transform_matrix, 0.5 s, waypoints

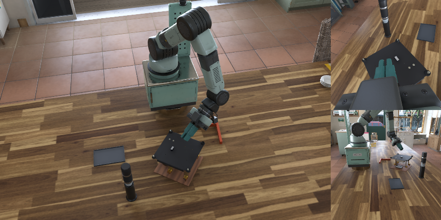R 420 -12 193, 39 -70 -60, -87 -49 0, 6. Camera 1272 -223 1213, -71 11 -70, 18 98 -3
matrix: 0.289 -0.874 0.390 0.420 -0.525 -0.486 -0.699 -0.012 0.800 -0.003 -0.600 0.193; gripper: 0.006

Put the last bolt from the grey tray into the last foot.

matrix: 0.386 -0.735 0.558 0.408 -0.419 -0.678 -0.604 0.066 0.822 0.000 -0.570 0.184; gripper: 0.000
